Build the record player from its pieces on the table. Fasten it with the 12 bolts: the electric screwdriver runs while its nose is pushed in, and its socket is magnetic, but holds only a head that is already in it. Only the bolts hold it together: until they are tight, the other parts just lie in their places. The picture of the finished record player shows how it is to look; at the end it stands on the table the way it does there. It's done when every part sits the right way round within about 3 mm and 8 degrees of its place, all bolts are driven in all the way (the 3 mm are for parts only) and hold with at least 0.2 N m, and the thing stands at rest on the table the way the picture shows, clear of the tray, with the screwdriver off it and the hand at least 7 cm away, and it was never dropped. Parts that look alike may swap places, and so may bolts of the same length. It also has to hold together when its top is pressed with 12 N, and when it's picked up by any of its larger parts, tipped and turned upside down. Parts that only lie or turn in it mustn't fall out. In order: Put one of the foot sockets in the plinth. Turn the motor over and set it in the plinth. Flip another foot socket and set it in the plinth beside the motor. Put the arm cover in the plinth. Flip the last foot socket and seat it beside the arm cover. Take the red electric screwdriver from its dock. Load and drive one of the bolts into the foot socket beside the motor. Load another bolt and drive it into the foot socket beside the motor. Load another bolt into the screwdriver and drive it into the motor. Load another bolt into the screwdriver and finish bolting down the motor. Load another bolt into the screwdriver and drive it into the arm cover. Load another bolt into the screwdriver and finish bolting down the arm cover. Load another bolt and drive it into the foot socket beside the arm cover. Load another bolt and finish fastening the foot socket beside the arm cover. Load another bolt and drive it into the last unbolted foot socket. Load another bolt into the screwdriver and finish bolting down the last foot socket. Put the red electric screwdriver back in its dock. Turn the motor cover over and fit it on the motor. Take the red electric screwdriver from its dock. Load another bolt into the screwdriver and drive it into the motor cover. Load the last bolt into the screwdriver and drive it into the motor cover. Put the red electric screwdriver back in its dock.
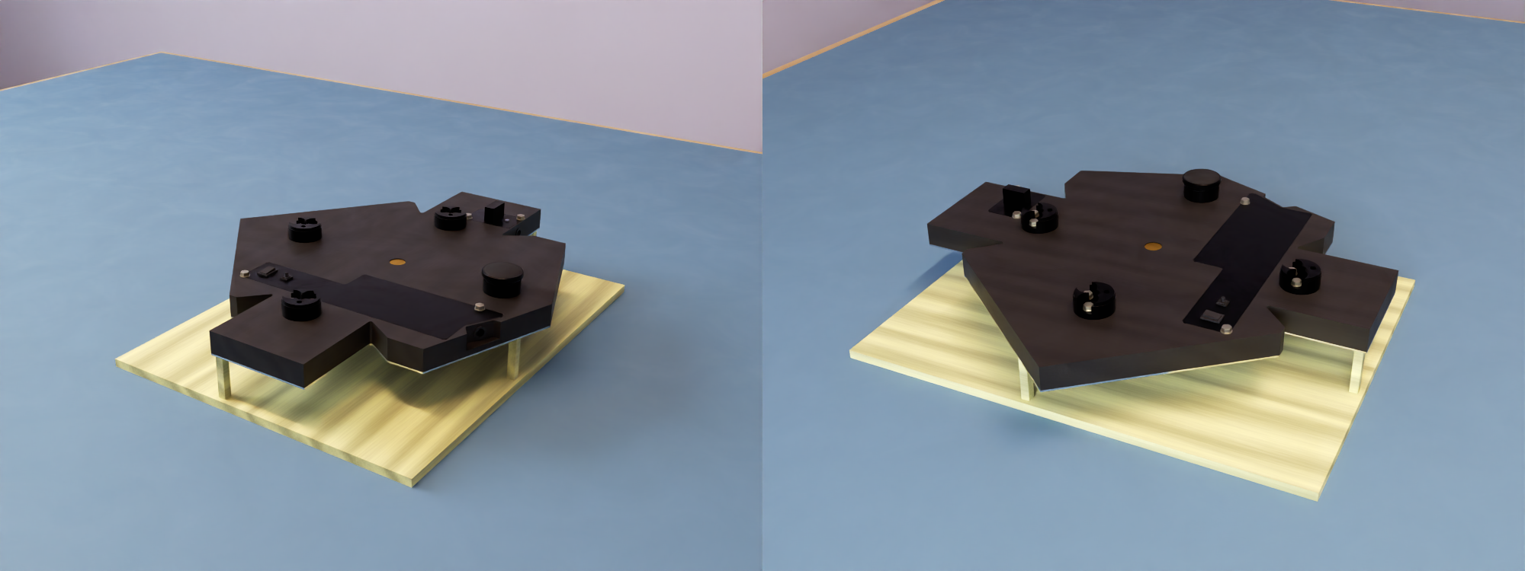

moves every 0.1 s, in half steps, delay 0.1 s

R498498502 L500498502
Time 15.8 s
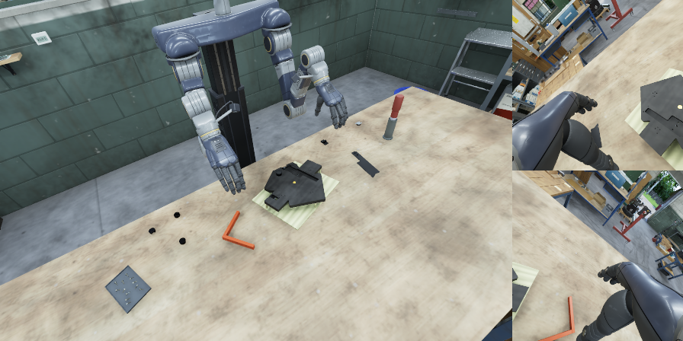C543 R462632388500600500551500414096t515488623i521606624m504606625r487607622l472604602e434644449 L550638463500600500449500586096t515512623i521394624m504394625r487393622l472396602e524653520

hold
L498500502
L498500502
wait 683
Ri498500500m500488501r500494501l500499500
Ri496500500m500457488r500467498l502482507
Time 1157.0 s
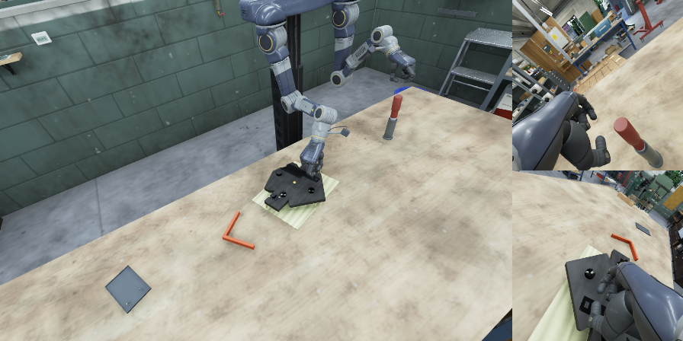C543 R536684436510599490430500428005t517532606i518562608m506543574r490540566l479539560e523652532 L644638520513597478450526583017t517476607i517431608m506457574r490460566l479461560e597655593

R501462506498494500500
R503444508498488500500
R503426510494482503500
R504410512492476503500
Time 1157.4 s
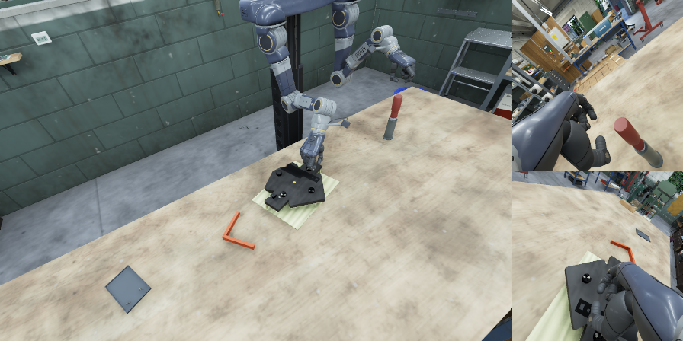C543 R537672437510599488437497422005t517532606i518562608m506543574r490540566l479539560e523652533 L644638520513597478450526583017t517476607i517431608m506457574r490460566l479461560e597655593

R504400514492472503500
R504396514492470503500
R505402519493468505500
R508412529493466505500
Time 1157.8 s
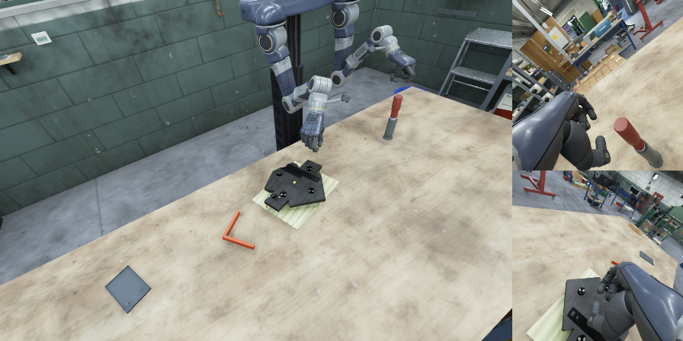C543 R539650440510598485456491410005t517532606i518562608m506543574r490540566l479539560e525651530 L644638520513597478450526583017t517476607i517431608m506457574r490460566l479461560e597655593

R512430543490462503500
R519452560488454504500
R520472570489452506500
R518486570489456506500
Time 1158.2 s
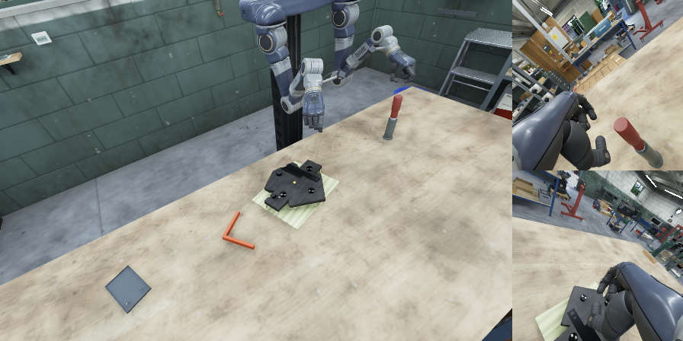C543 R542639452512597480488482402005t517532606i518562608m506543574r490540566l479539560e519653534 L644638520513597478450526583017t517476607i517431608m506457574r490460566l479461560e597655593

R517496560490464503500
R512500543494476503500
R507500523498486502500
R503500510500494500500
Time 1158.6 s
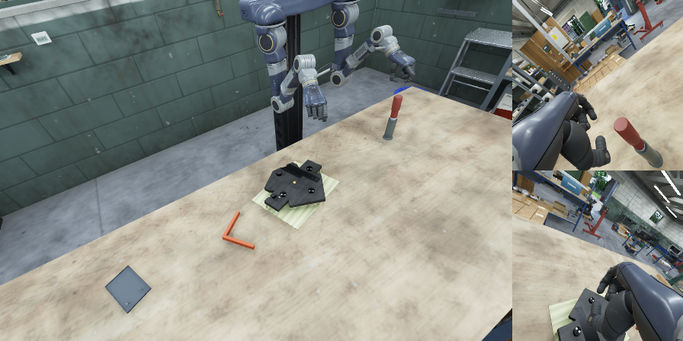C543 R545638462513597478508476403005t517532606i518562608m506543574r490540566l479539560e510655540 L644638520513597478450526583017t517476607i517431608m506457574r490460566l479461560e597655592

hold
hold
hold
hold
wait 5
